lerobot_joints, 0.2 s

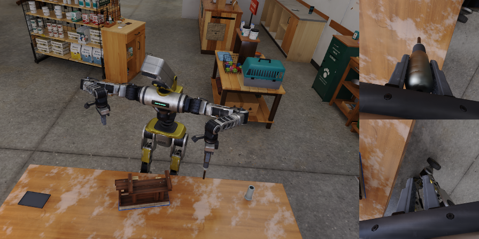R joints 110 79 -86 130 -71 105 93, 303 -300 352, 0 0 -100, -64 -77 0, 14. L joints 126 72 -109 103 -76 103 -49, 390 375 366, -1 1 -100, -99 -17 1, 34. Torso joints 456. Base. Camera 1435 453 1346, -79 -19 -58, -29 96 8
{"right_j1.pos": 110.5, "right_j2.pos": 79.1, "right_j3.pos": -86.3, "right_j4.pos": 129.5, "right_j5.pos": -71.2, "right_j6.pos": 105.4, "right_j7.pos": 93.2, "right_grip.pos": 13, "left_j1.pos": 125.8, "left_j2.pos": 72.3, "left_j3.pos": -108.9, "left_j4.pos": 103.4, "left_j5.pos": -76.1, "left_j6.pos": 102.8, "left_j7.pos": -49.4, "left_grip.pos": 31, "t1.pos": 455.7, "forward.pos": 0.0, "left.pos": 0.0, "turn_left.pos": 0.0}

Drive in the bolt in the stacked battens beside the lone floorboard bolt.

{"right_j1.pos": 110.6, "right_j2.pos": 79.1, "right_j3.pos": -86.2, "right_j4.pos": 129.5, "right_j5.pos": -71.1, "right_j6.pos": 105.5, "right_j7.pos": 93.2, "right_grip.pos": 13, "left_j1.pos": 123.5, "left_j2.pos": 64.1, "left_j3.pos": -107.4, "left_j4.pos": 102.0, "left_j5.pos": -72.9, "left_j6.pos": 99.8, "left_j7.pos": -43.1, "left_grip.pos": 22, "t1.pos": 455.7, "forward.pos": 0.0, "left.pos": 0.0, "turn_left.pos": 0.0}
